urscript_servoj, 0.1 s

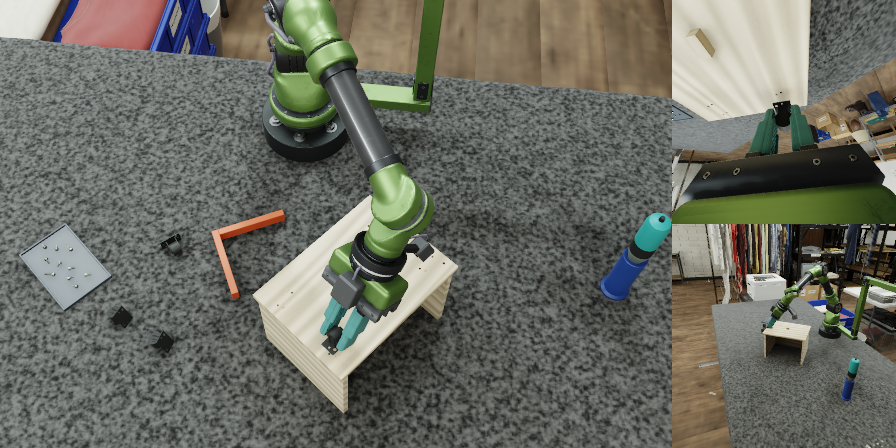R joints -8 29 24 82 -65 76 62, 510 133 210, 39 -30 -87, 60 80 0, 21. Camera 894 192 1108, -52 -8 -85, -13 99 -1
servoj([-0.1421, 0.5114, 0.4237, 1.4346, -1.1319, 1.3262, 1.0750])
rq_move(197)

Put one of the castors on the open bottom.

servoj([-0.1437, 0.5186, 0.4223, 1.4487, -1.1350, 1.3040, 1.0955])
rq_move(255)
